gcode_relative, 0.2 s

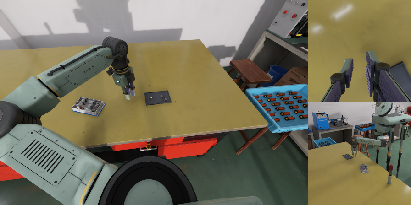R 675 72 82, -2 -5 -100, 87 -50 1, 20. Base. Camera 232 -9 543, 63 -7 -77, -11 -99 0

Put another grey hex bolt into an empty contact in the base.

G91 G1 X9.6 Y-40.6 Z-0.5 A-0.4 B0.7 C-0.9 S20.5
